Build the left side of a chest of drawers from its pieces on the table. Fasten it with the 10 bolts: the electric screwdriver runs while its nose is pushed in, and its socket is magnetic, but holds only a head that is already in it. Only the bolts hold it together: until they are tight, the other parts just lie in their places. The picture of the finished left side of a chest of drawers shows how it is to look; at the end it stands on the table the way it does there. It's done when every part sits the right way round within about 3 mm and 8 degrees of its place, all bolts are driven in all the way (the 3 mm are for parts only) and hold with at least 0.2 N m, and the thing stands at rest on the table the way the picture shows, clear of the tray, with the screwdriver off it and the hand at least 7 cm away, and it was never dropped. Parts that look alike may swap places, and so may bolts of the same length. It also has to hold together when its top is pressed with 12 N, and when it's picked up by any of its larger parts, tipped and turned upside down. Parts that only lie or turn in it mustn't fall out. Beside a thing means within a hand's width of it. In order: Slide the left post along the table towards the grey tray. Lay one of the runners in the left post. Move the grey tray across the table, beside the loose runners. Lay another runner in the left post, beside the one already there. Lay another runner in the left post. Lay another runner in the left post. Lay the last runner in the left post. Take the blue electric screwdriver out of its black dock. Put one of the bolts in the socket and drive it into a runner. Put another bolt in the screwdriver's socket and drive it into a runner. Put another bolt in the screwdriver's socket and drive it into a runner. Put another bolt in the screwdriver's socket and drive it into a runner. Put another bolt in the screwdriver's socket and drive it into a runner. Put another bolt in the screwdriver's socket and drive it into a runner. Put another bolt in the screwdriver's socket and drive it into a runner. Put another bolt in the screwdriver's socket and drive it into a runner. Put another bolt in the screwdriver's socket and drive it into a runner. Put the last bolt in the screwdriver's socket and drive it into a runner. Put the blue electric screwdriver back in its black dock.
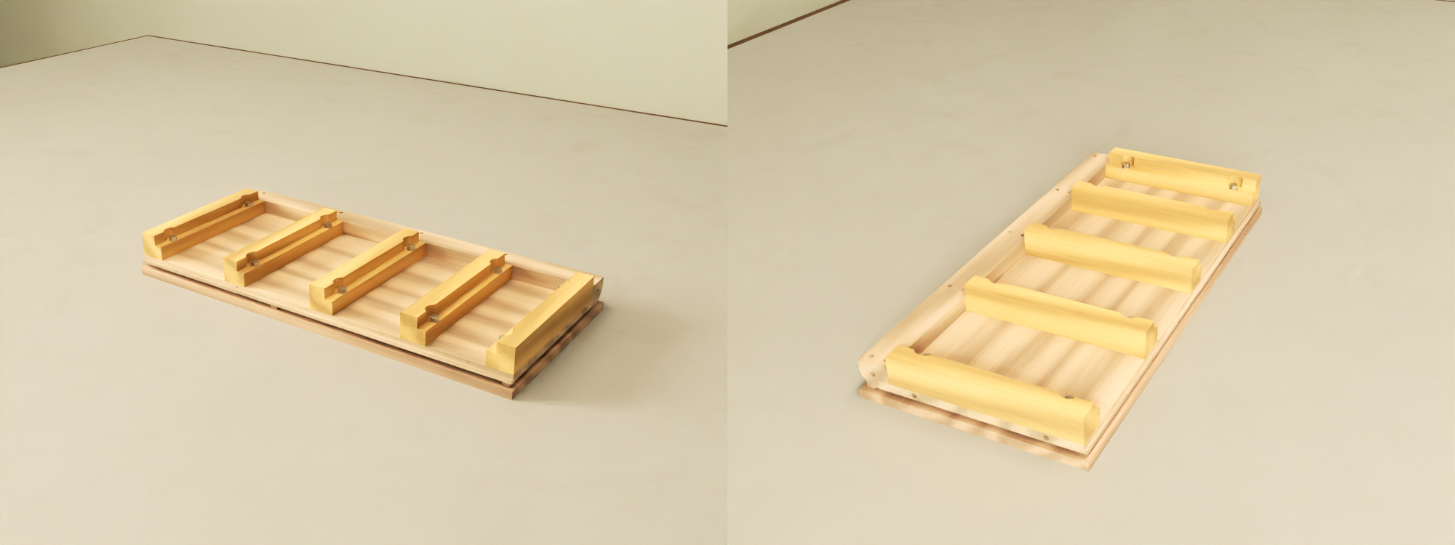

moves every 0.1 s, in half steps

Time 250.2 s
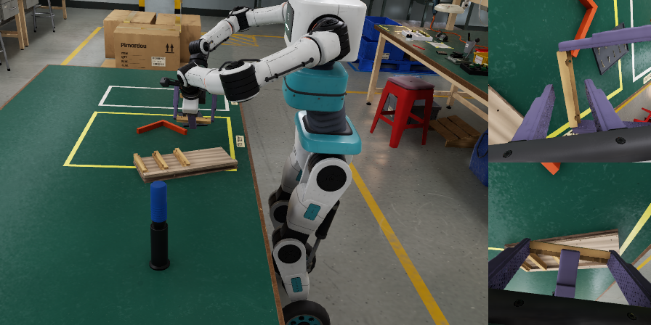C527 R468656631500579439600499499119e505587735 L467658632501580560500440580048e503587528

L500500500500500500460
hold
L500500500500500500462
hold
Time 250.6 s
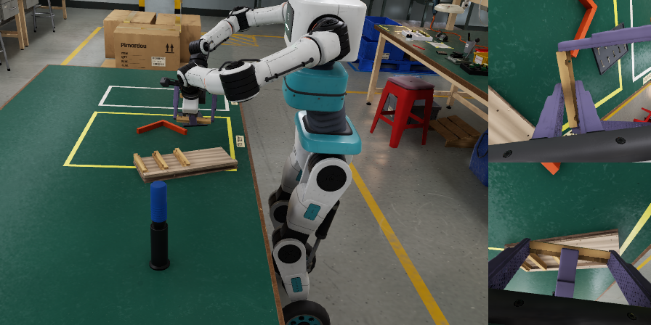C527 R468656631500579439600499499119e505587735 L467658632501580560500440580018e503587528

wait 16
R500500500500500500515
hold
hold
hold
hold
hold
R500498502
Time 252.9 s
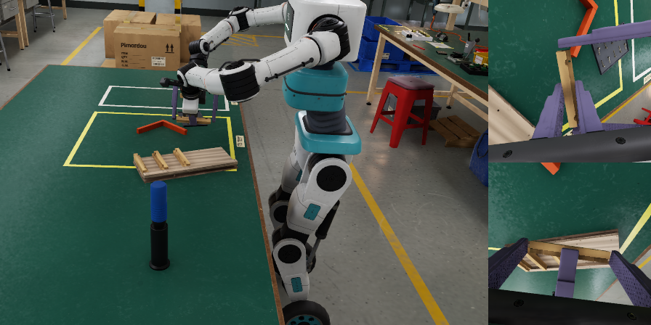C527 R468656631500579439600499499128e505587735 L467659632501580560500440580018e503587528

R502492506
R502484512
R498472524502498502500
R496462538502494504492 L500500500498498500500
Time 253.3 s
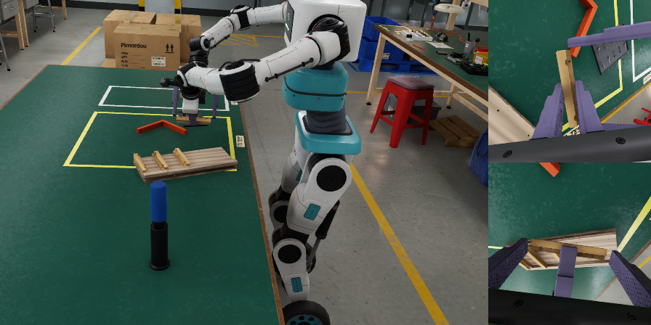C527 R468652634500579439600500500128e506584738 L467658632501580560500440580018e503587528

R494468554504484510500 L500500498498496498500
R494484568506476516486 L502502494498492496500
R494494568508470518500 L502504490494484490500
R492500562508468520494 L504502486492478486500
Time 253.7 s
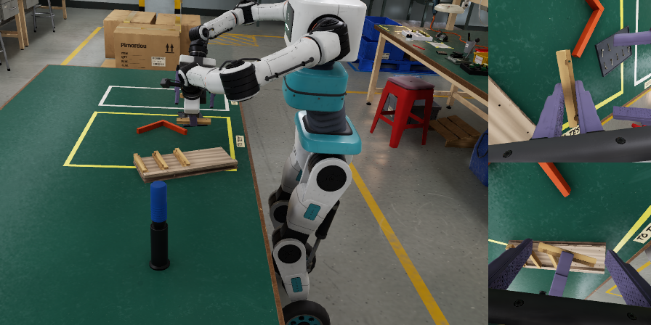C527 R467648647501582443598510516114e511581745 L468659631500582558491442581018e503586527

R492504560508470520500 L506502482490474484500e496480498
R492506560510470518493 L506504480488470482500
R492506558510470518500 L508504480488470480500
R490508558508468518494 L506504480488470482500
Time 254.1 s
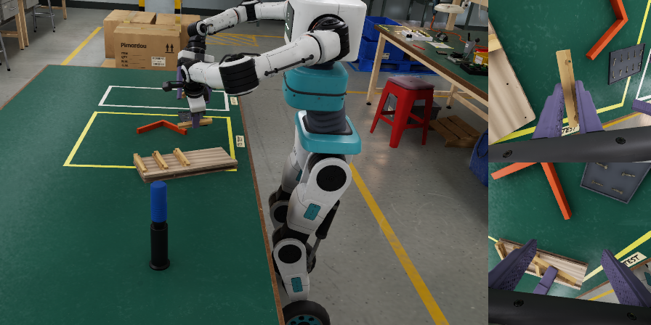C527 R465649661501586448589523540101e515580749 L469660627499586551466452581018e503582527

R492508560508468518500 L506504480488468482500
R492508558508468518493e514488514 L508504480490468484500
R492508558510468518500 L510504480490468484500
R492506558510468516493 L508504478488468484500
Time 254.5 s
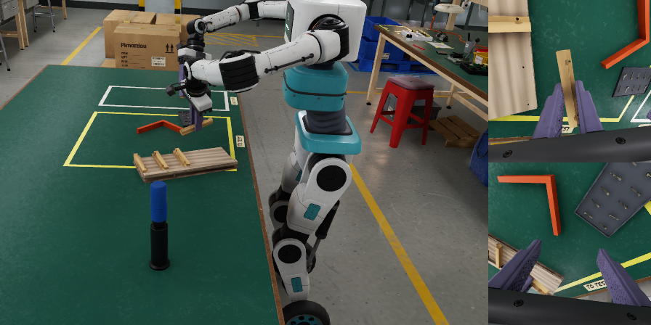C527 R464651674501589454572531562088e519578752 L471661622499590543442464573018e502580526

R492506560508468516500 L508504478488468484500
R492506558508468516494 L508504480488468486500
R494508558510468514500 L508504480488468488500
R492508556510466514493 L508504480490466488500
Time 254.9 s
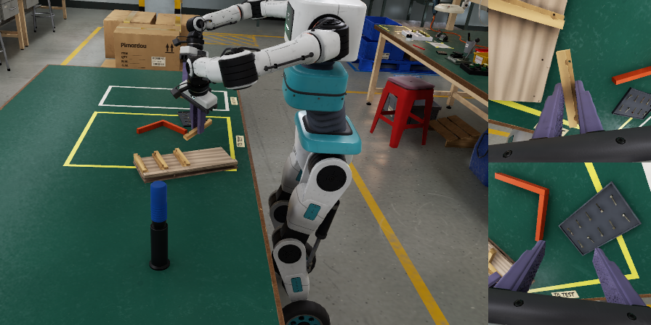C527 R462652687501592461551533579075e522577755 L473661617499594535422478558018e502579527

R492508558508466514500 L506504480490466488500
R492508558508466514494 L506502478488466488500e496486504
R490508558508466512500 L508502478488466490500
R490508560510466512493 L508502480488466490500
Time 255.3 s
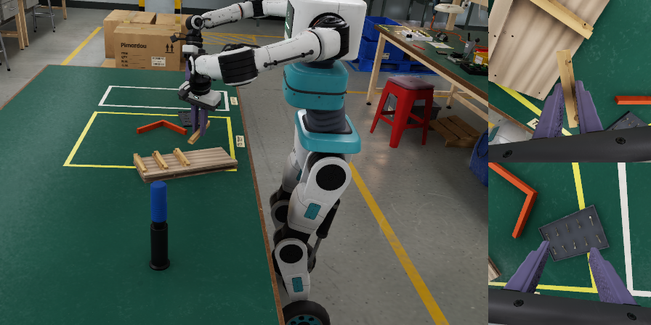C527 R460654700501594467524532592062e524576756 L474662613499596527408489537018e502577527

R490506560510466512500 L506504480490466490500
R490504558508466512496 L506502480490466492500
R490506558508466510500 L508504478488466494500
R492506560510464508500 L508504480488466494500
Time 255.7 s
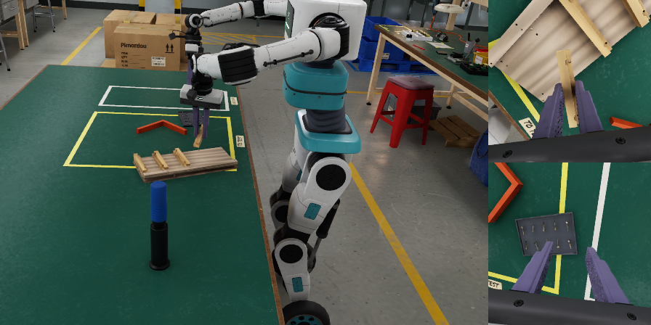C527 R458655713501596473497527596051e526576757 L476663608499598518401497512018e501576527

R492506558510464508500 L506502480488464494500
R492506556508466508500 L508502482490466494500
R494506546506472508500 L508502488492474496500e512554496
R496504534506480506503 L506502492494482498500e532618498
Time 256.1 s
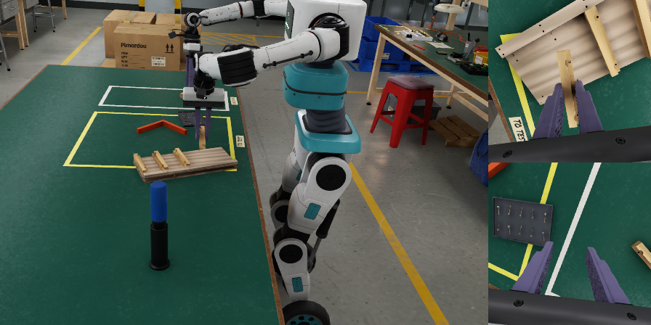C527 R456657725501598479471520594051e527576758 L477663605499599511401501487018e502581527

R496502528506482504500 L502502486494482500500e546636508
R494504530506482504497 L500502484492480500500e550624522
R494508542506476504500 L504508482490474498500e556630546
R492508554508468504500 L506514480490468498500e560624560
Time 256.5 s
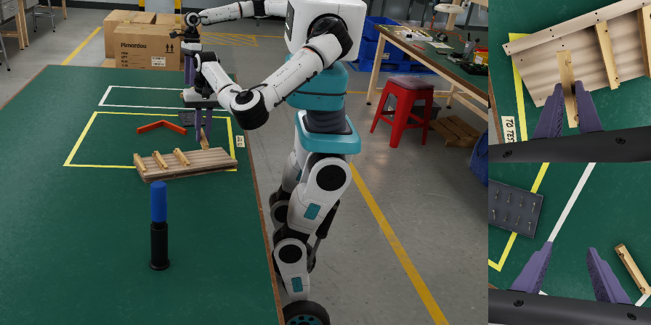C527 R455658733500599484456515589051e527576758 L478664601499600506404501471018e513609532

R492506558508464506500 L506528480490472498500e548586548
R492502558508464506500 L504536486492482500500e532546528
R492504560510464504500 L502530496
R490506558510464504500 L498518500
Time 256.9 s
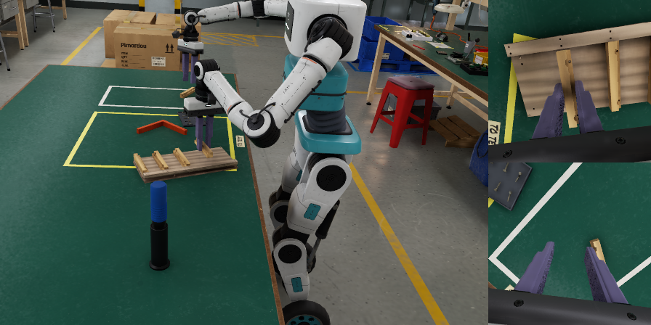C527 R453658746500600490433507574048e526576757 L479670598500600500410500457018e521622539

R492506558508464502500 L498510502
R492508558508464502500 L500502502500500500500
R490510558510462504500
R490516556510464504500
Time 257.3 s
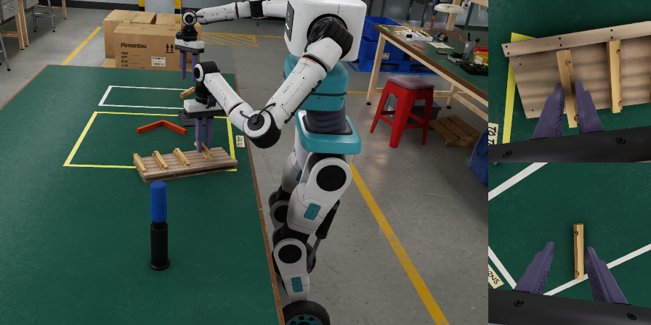C527 R451660759500600497415502552048e524577756 L479671599500600500410500457018e521622539

R494526544506474502500
R496534528504484500500
R498530512504492502500
R500520504
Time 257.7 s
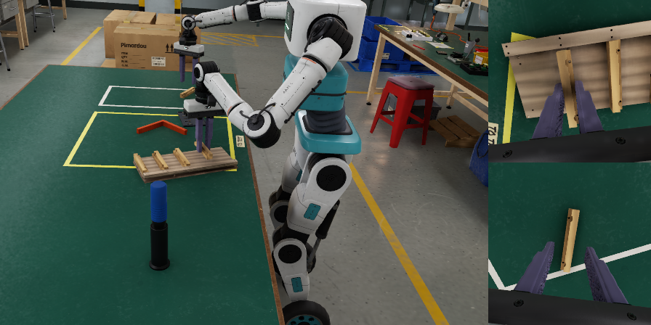C527 R450667766499600500408499539048e522580754 L479671599500600500409500458018e521622539

R500510500
hold
hold
hold
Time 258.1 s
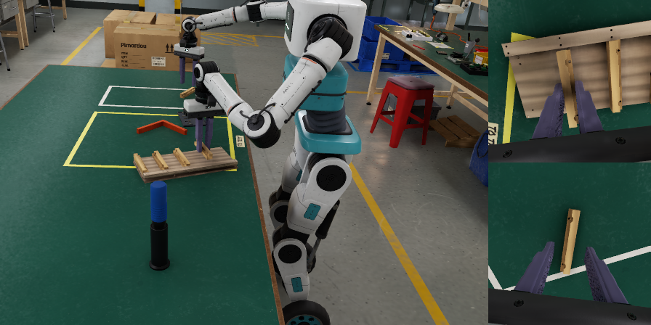C527 R450668766499600501408499539048e522580754 L479671599500600500409500458018e521622539

hold
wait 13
L500504500
L500510500
L500514498
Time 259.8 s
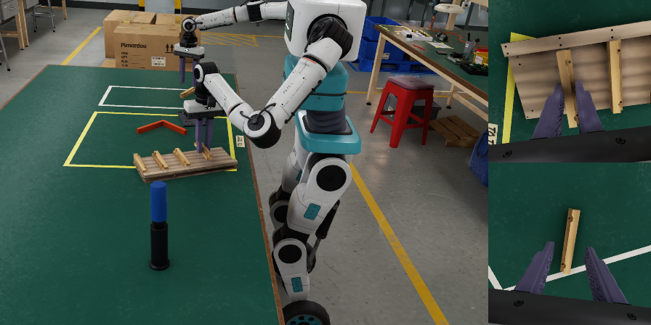C527 R450668766499600501408499539048e522580754 L479672599500600500409500458018e521622539

L500514498
L502512498
L502510498
L502508498
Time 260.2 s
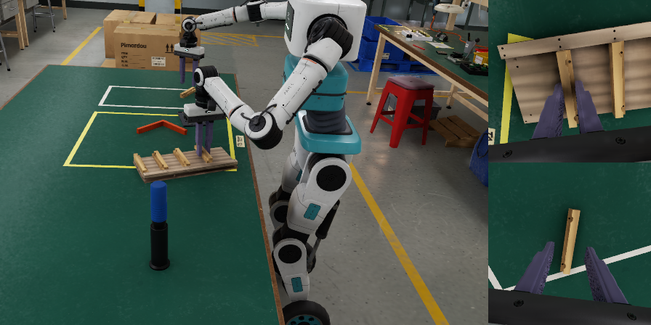C527 R450668766499600501408499539048e522580754 L479675598500600500409500457018e522623539

L502508498
hold
L500504500
L500506500
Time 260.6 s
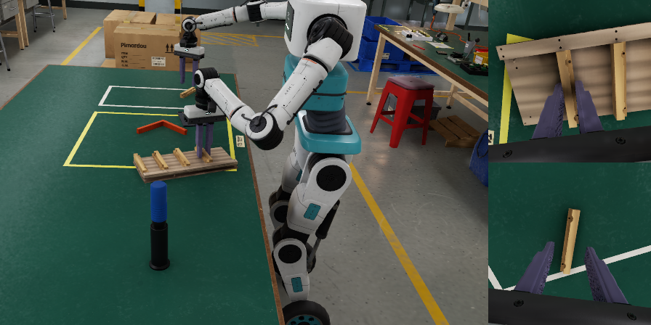C527 R450668766499600501408499539048e522580754 L479676598500600500410500457018e523623538

L500508500
L502506500
L502508500
L502508500500500498500
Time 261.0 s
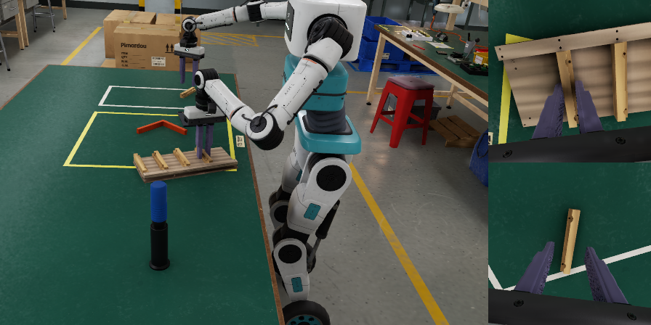C527 R450668766499600501408499539048e522580754 L479677598499600500409499457018e523623539

hold
hold
hold
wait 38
R498504500
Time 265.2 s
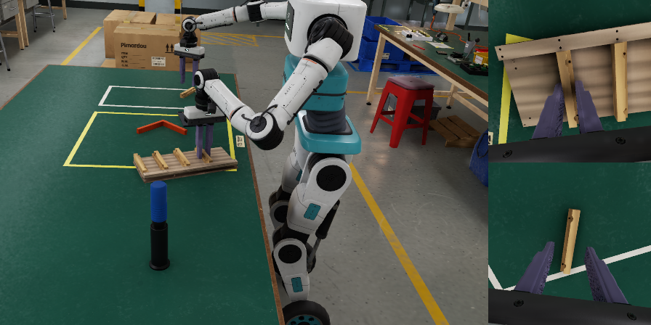C527 R450668766499600501408499539048e522580754 L479677598500600500409500457018e523623539

R498510500
R500518500
R500528498
R500534498
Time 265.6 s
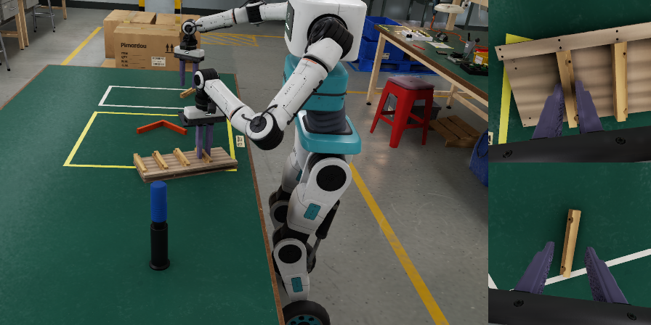C527 R450672765499600501408499539048e521582753 L479677598500600500409500457018e523623539

R500536498
R500532498
R500522500
R500512500
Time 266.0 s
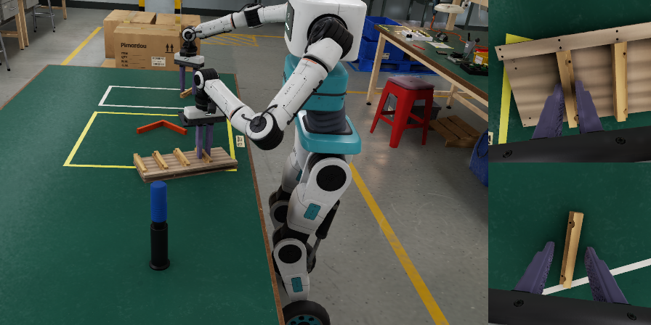C527 R450678765499600501408499539048e520585751 L479677598500600500409500457018e523623539

hold
hold
R498500500500500498460
R498500500500500498460
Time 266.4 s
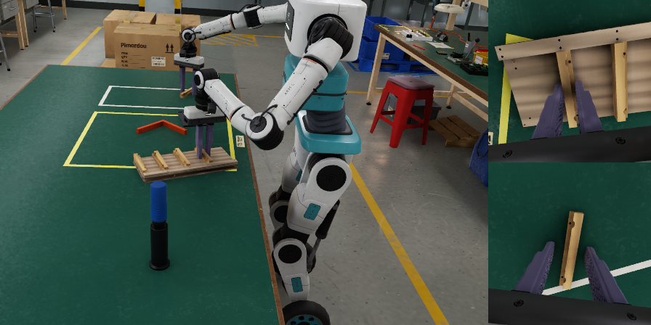C527 R450679765500600500408499539047e519585750 L479677598500600500409500457018e523623539

R498500498500500500460
R500500500500500500464
R502500502500500500500
hold
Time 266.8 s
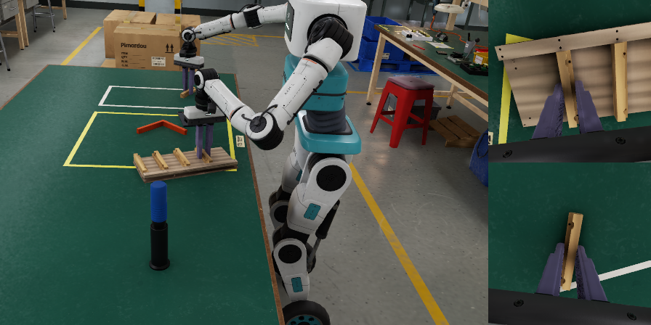C527 R450679765499600500408499539018e519585750 L479677598500600500409500457018e523623539

hold
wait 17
L502508500500500500516
hold
hold
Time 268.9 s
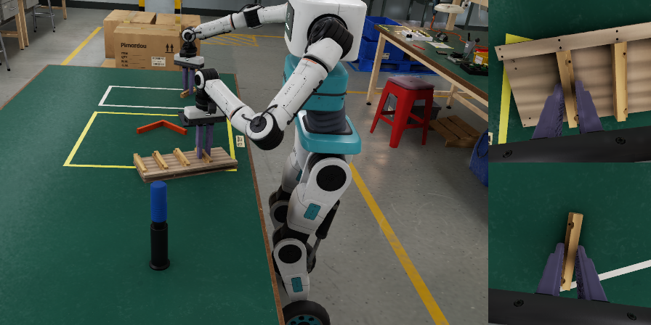C527 R450679765499600500408499539018e519585750 L479677598499600500409499457018e523623539

hold
hold
hold
hold
R498496500 L498494500
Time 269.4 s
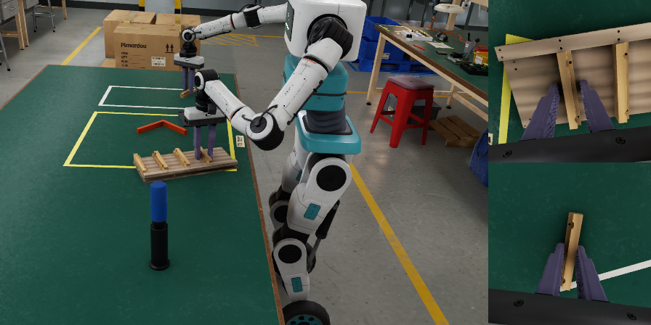C527 R450679765499600500408499539018e519585750 L480678598500600500409500458034e523624539

R498488500 L498480500
R500470496 L498462498
R504454490500504500500 L500450494500502500504
R510454468500514500500e520468522 L498448474500514500500
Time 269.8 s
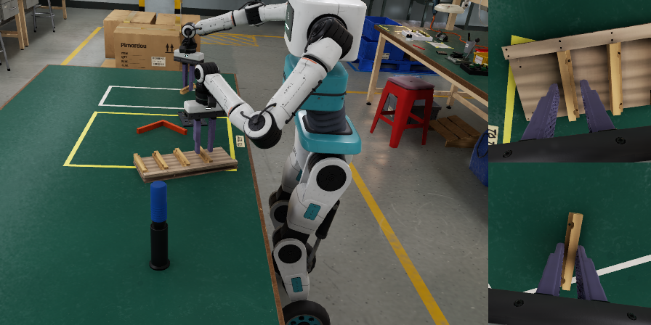C527 R450672764499600501409499541018e521582753 L479670597500600500409500458034e521622538

R518464438500526500500 L492450448500528500506
R524476418498532498500 L490458432500534498500
R526488410498536498500 L490466428500536498503
R526498410498538500500 L492470430500536500500e506450436
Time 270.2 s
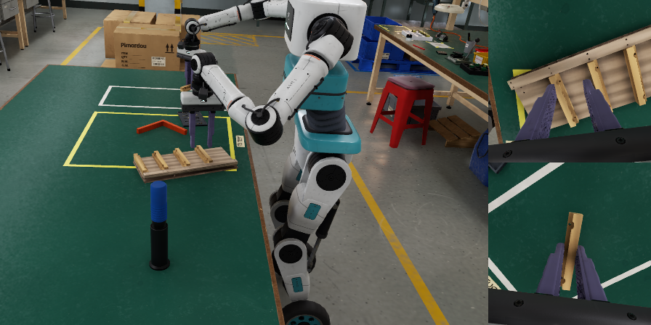C527 R454667748499600501420499560018e526578757 L477661584500600500402500481043e522614527

R528500412498536500500 L490472430500536500500e506438434
R528498414498536498500 L490472428498536500500e512436438
R526498414500538498500 L492472428500536500505e520436444
R526498416500538500500 L492472428500538498500
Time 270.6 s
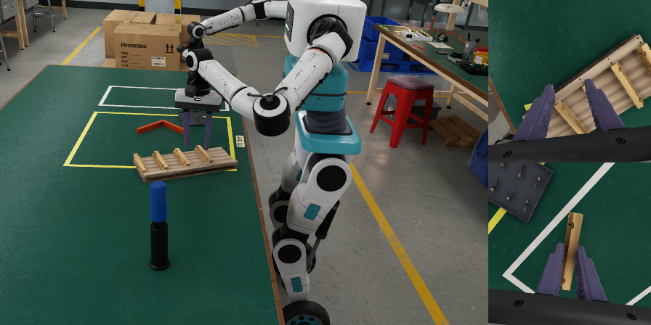C527 R461666728500600501440499580018e527578757 L475654568500600500400500509048e524600513

R526496416498536500500 L490472428500538498503
R526496416498536500500e480500488 L490472428500536500500
R526496416500536498500 L490472426500536500500
R526496414500538498500 L490474426500536500503
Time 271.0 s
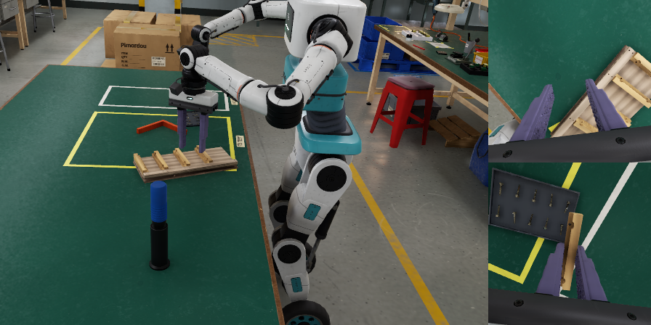C527 R467665710500600501464499593018e523578755 L473648552500600500407500537051e531592505

R528498412498538500500 L490476428500536500505
R528498414498536500500 L492474430498536500500
R526498416498536500500 L494472430498538500500
R524498416500536500500 L496474430500538500500
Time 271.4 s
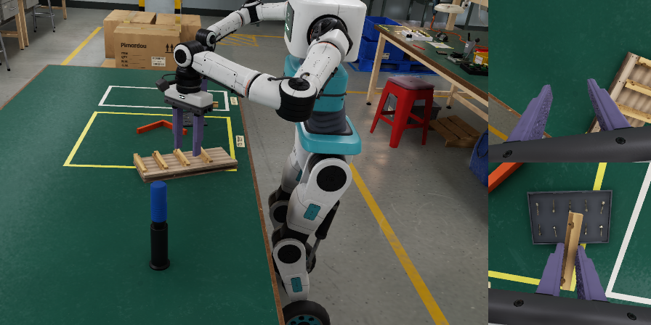C527 R473665690500600500492500600018e516581749 L471642536500600500421500562056e536586501

R526498414500536500500 L496474428500536500503
R526498414500536500500 L494472428500536500500
R524496414498538498500e460512450 L492472428500536500500
R526496416500538498500 L492474428498538500500
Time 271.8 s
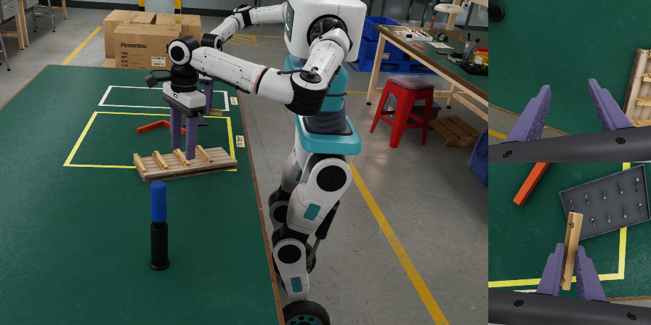C527 R479664671500600500520500598018e507585739 L470636520500600500441500581059e540581498

R528496416500536500500 L492474428498538500503
R528496414500536500500 L490472430500536502500
R526496414498536500500 L490470430500536502500
R526498414498536500500 L492472430498538500500
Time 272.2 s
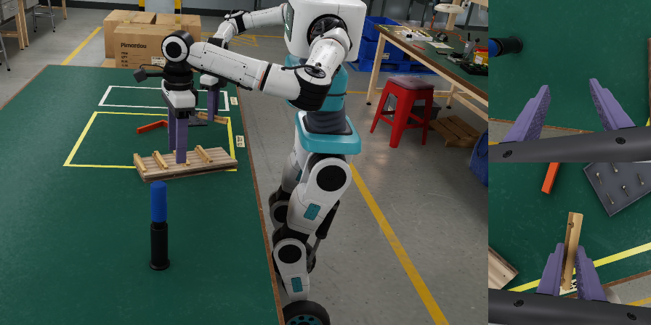C527 R485663652501600500546500589018e500589725 L468630504500600500466499594062e541578497

R526498412500538500500 L490474430498538500500
R528498412500538500500 L490476430500536500500
R528498410500536500500 L492476428498536500500
R526498412500536500500 L494474428498538500500
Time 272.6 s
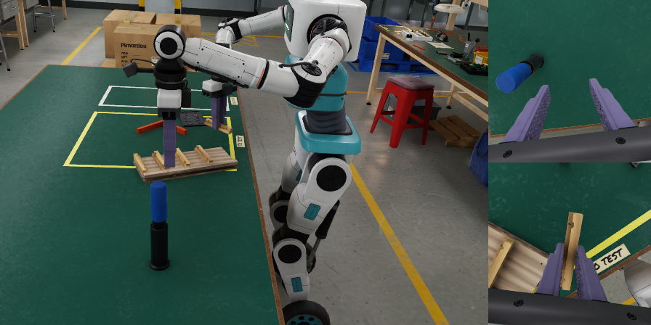C527 R491663632501600500569500572018e495594707 L465624489500600500494500600062e537576499

R524498414498536500500 L492472428498538500500
R522500414498536500500 L490474428498536500500
R524504414500536500500 L488478428498536502500
R520514430500530502500 L490492438498532502500
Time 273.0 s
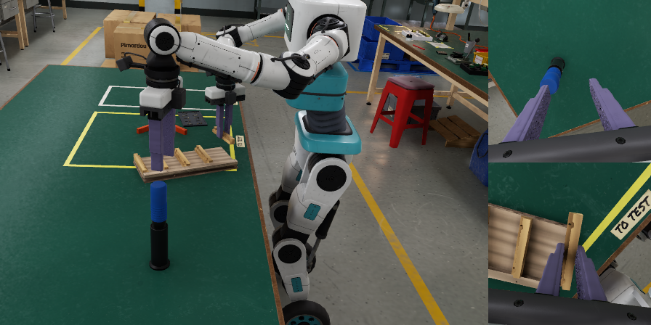C527 R496663613501600500587499550018e495598688 L463618473500600501522499597062e529572502

R512528456498518502500 L492508454498524500500
R506532478498508500500 L494516472498516500500
R502524492 L496516488
R500512500 L500512496
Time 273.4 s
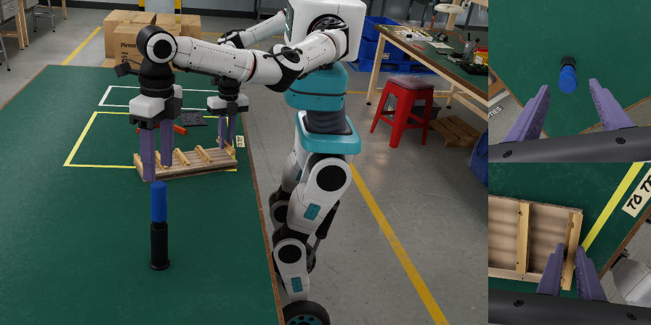C527 R498669606501600499591499542018e497601682 L462621466500600501535499594062e525570504

hold
hold
R500500500500502500500
hold
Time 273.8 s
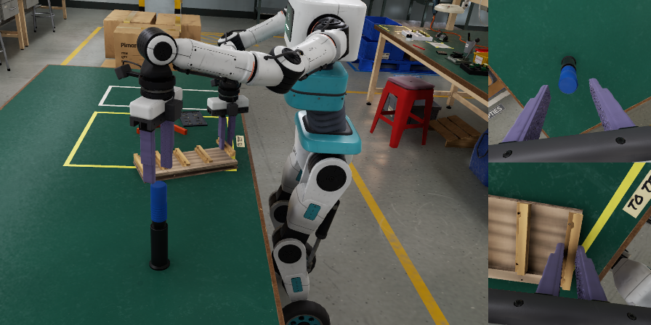C527 R498669606501600499591500542018e497602682 L462622466499600500534500594062e525571504

hold
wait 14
R500502502500500502500
R502504504e498494502
R502504506500500502500
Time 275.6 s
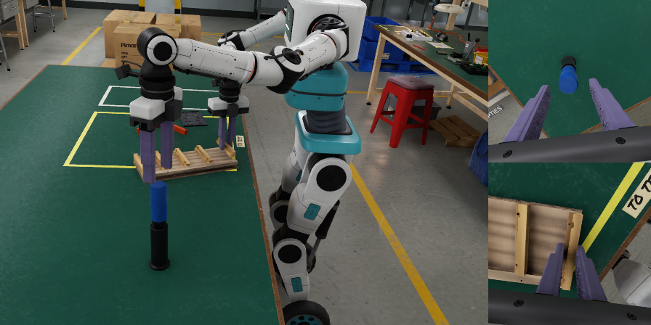C527 R498670607500600499591501542018e497601682 L462622466500600500534500594062e525571504

R500504504
R500510502
R502512502
R502512500
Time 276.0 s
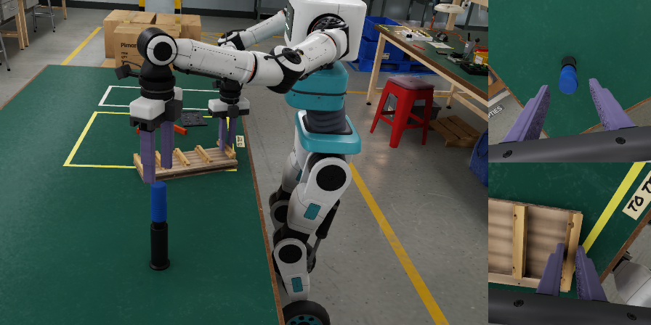C527 R498672607499600499591501542018e497602683 L462622466499600500534500594062e525571504

R500510498
R500508498
R500508498
hold
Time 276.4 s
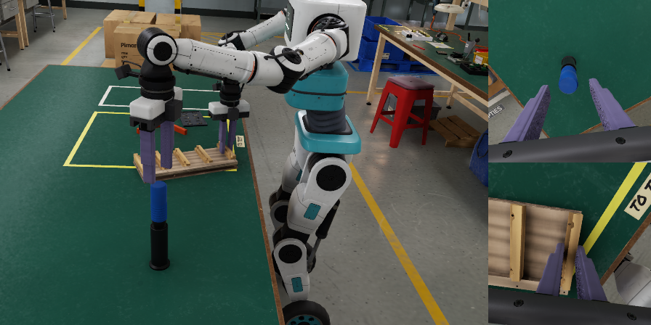C527 R498674607499600499591501542018e497603683 L462622466499600500534500594062e525571504

R502504500
R502504500
R500506500
R500506500
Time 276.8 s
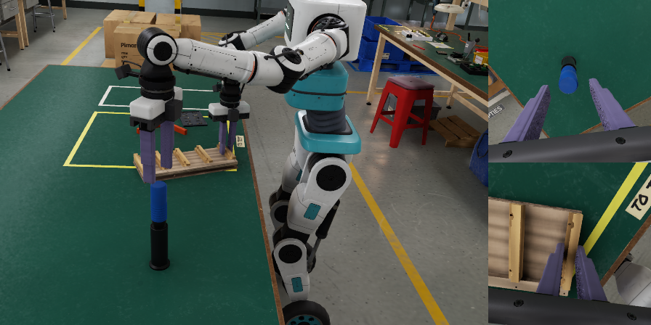C527 R498675607499600499591501542018e498603682 L462622466499600500534500594062e525571504

R500506502
R502506502
hold
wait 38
R500506502502500500516
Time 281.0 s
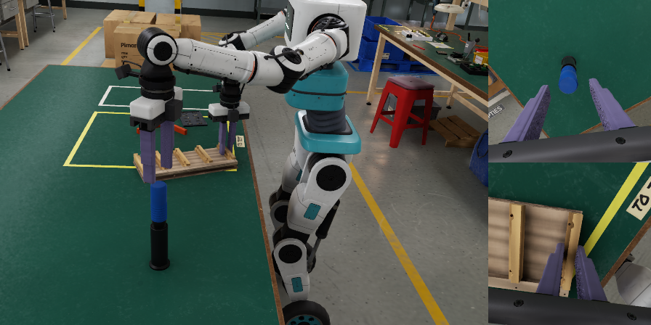C527 R498675607499600499591501542018e498603682 L462622466499600500534500594062e525571504

hold
hold
hold
hold
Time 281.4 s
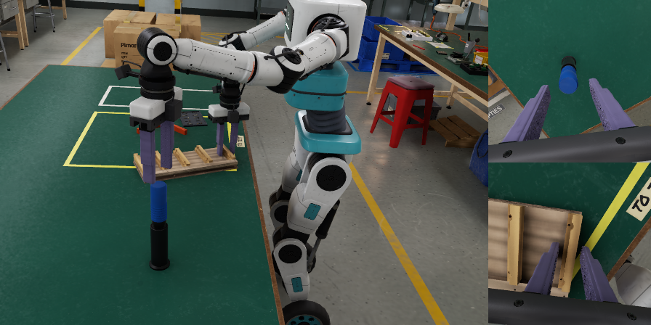C527 R498676607499600500591501542034e498603682 L462622466499600500534500594062e525571504

R502490500
R500478498
R498464502500498500500
R498450508498494498495
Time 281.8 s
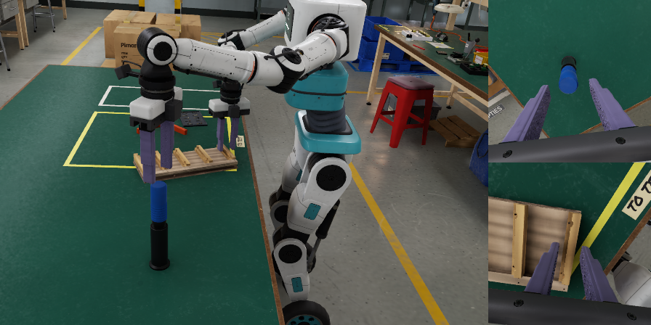C527 R498670607499600500590501543034e497601682 L462622466499600500534500594062e525571504

R490454530500484498500
R480470554502472500492
R476484568500464500500
R476494572500462498495
